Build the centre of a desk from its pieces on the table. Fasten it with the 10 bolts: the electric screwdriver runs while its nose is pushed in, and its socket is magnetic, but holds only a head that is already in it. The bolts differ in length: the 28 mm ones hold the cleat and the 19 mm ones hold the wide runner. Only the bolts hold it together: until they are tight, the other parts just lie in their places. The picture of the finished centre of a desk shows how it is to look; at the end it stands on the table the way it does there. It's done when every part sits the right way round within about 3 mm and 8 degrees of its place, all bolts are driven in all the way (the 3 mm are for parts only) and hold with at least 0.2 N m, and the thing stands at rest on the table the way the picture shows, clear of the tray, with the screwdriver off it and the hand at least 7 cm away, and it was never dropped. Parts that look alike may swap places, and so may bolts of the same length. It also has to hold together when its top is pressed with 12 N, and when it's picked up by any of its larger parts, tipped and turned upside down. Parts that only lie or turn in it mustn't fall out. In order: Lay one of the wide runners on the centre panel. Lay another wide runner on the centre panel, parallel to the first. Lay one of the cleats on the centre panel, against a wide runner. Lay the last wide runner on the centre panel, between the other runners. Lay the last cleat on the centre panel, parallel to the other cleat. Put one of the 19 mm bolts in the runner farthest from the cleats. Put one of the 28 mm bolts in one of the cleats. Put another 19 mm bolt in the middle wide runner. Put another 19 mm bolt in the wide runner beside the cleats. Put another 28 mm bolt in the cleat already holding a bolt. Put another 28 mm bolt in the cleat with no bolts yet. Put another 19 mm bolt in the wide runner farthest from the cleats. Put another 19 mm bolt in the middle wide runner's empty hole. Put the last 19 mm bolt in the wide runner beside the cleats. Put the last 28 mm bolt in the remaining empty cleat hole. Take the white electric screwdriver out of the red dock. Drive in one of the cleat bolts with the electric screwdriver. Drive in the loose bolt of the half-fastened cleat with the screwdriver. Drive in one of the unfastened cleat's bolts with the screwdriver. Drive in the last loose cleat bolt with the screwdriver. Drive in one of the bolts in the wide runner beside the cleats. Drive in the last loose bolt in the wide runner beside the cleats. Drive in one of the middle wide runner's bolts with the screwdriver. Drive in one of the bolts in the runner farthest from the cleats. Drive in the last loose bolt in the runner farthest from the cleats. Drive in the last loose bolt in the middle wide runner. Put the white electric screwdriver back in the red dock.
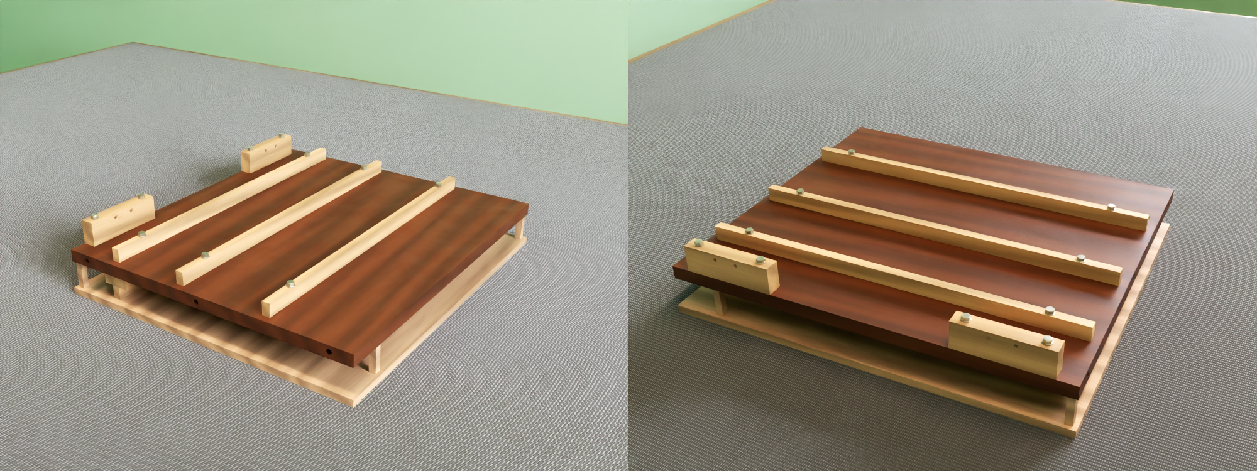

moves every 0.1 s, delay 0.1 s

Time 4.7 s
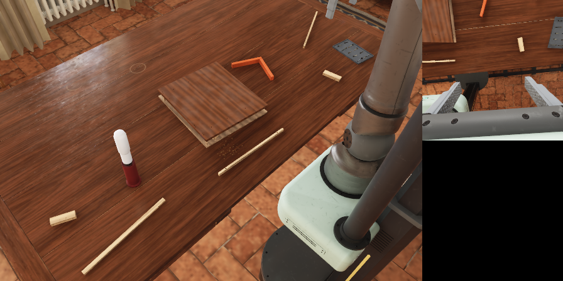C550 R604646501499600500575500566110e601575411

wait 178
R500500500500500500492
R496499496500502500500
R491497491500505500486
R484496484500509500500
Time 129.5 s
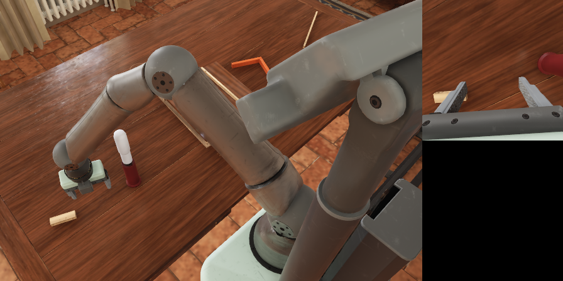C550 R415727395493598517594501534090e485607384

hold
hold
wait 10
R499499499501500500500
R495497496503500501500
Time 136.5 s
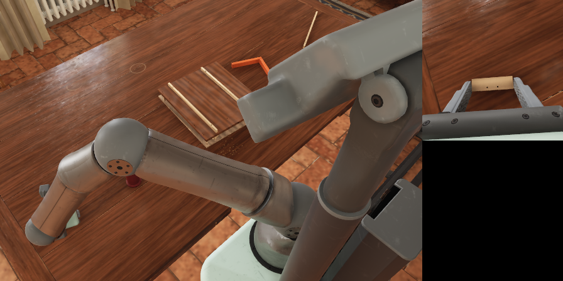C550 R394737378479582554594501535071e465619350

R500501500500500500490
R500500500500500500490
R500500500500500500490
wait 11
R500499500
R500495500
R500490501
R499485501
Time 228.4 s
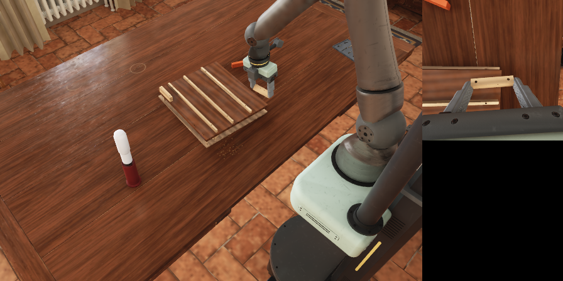C550 R547715486518598503566490426071e583588447

R458500474511502490500
R457499474510502490500
R457497476511502490500e463516485
R457497474511501491500
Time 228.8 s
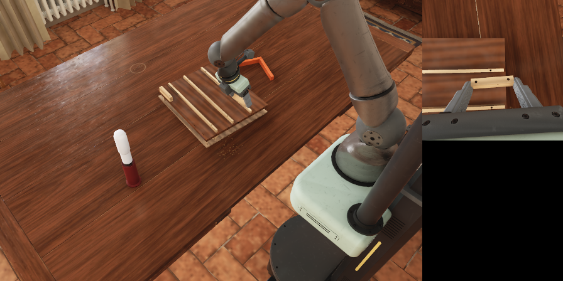C550 R528715475534593517562492422071e566593439

R458498473511501491500
R458499473511501491500
R459502475511501491500
R462505477510502491500
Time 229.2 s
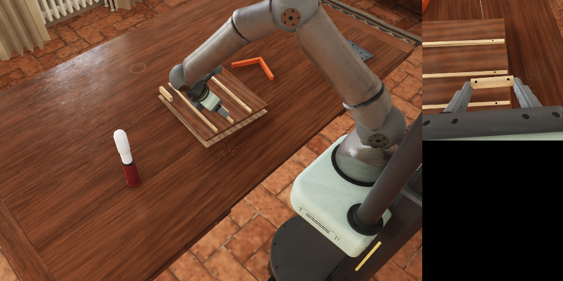C550 R509714463547583531560496420071e549602431

R465508479509501492500
R473512483507500494500
R482515488505500496500
R489517494503500498500
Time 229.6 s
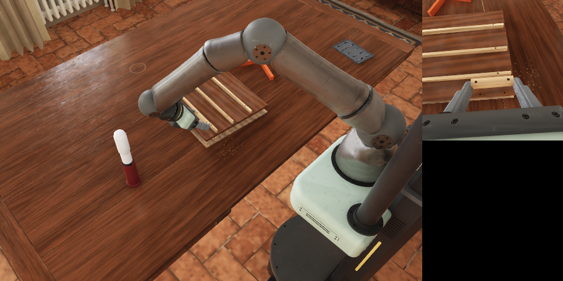C550 R495718455556572540558499419071e533617422

R495516498
R498511500
R499507501500500500500
R500504501
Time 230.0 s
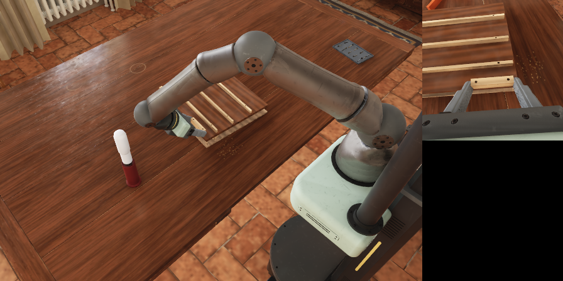C550 R493724454557571541558500419071e529624421

hold
hold
R500501500
hold
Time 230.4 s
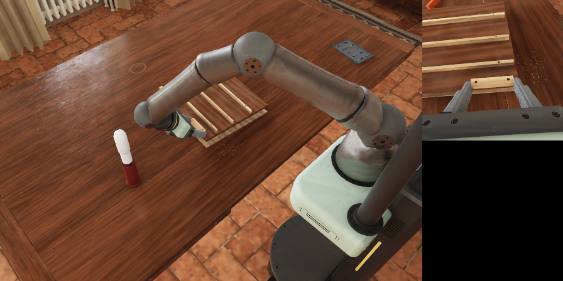C550 R493725454557571541558500419071e528625421

R500500500
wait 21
R501501501
Re500500504
R501501500
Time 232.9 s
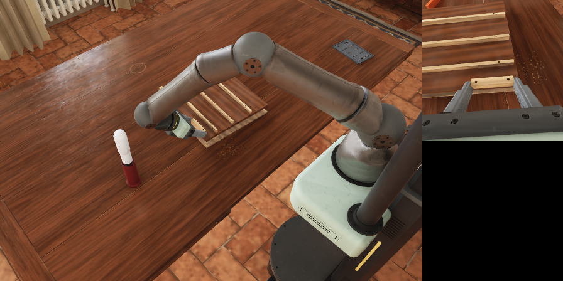C550 R493725454557571541558500419071e528625421

hold
R500501500
hold
R500500500
hold
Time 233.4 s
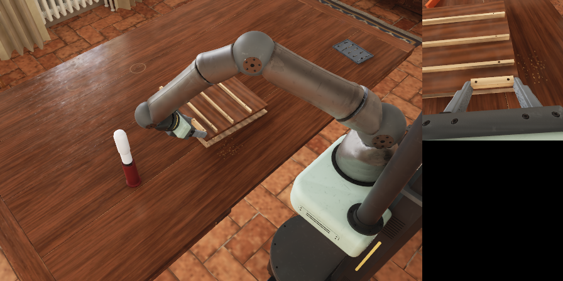C550 R493725454557571541558500419071e528625422

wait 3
R500501500
R500502500
R500503501
R500503501
hold
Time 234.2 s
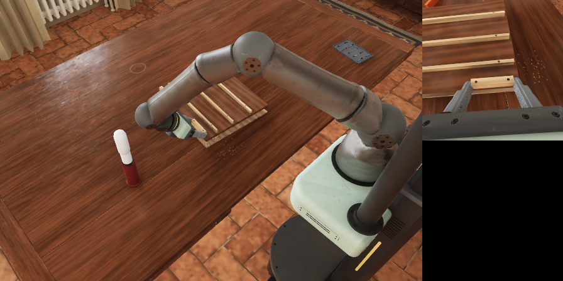C550 R493726454557571541558500419071e528626422

R500501500
hold
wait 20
R500501500500500500514
hold
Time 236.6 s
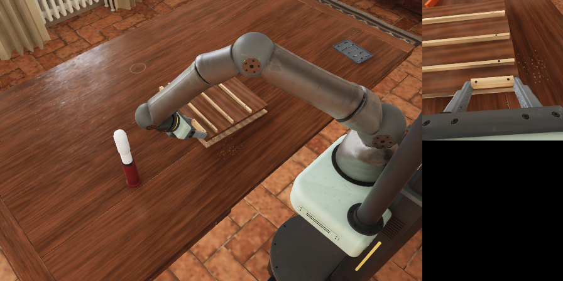C550 R493726454558570542558501419084e528626422

hold
R500498500
R499494499
R498487498
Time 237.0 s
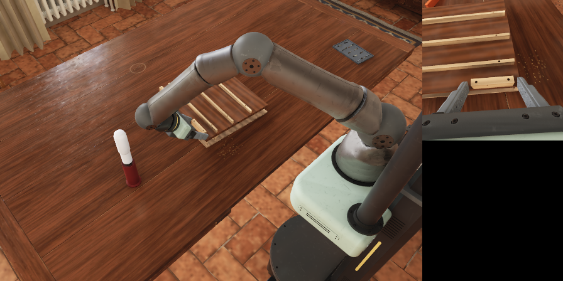C550 R493726454558570542558501419085e528626422

R497480498
R497478498
R497481498
R498488499
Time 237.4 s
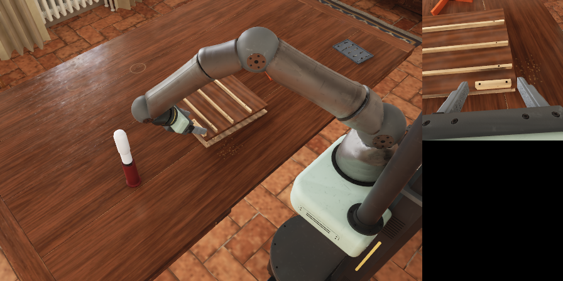C550 R492717453557571542558501419085e530622421

R500495500
hold
R500500500
hold
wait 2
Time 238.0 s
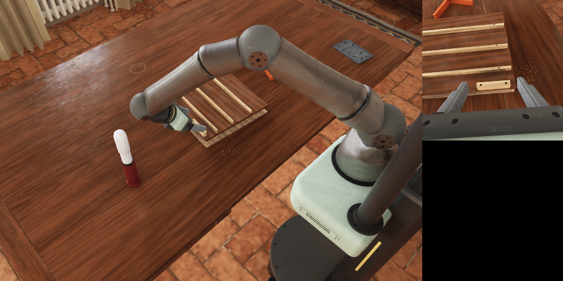C550 R492715453557570542558501419085e531620420

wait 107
R502500502500500500504
R508499505499500501500
R515498510499500502500
R524495516498500503500
R531494521497500503503e523474515
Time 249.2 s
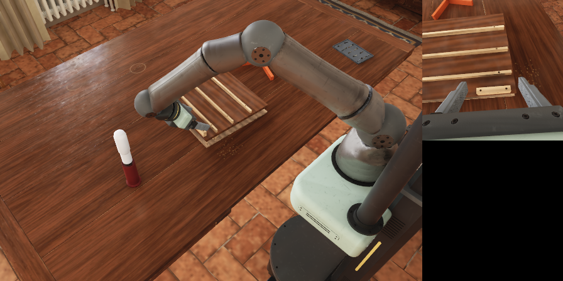C550 R495715456556572541558501419089e533617422

R536495526497501504500
R537497528497501504500
R539497528497500504500
R540498529497500504504
